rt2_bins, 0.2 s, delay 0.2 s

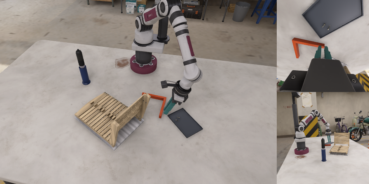R 387 187 56, 4 -33 -94, 100 9 1, 10. Camera 993 191 765, -69 -16 -70, -22 98 -1

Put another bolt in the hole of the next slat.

0 130 138 122 144 130 127 223
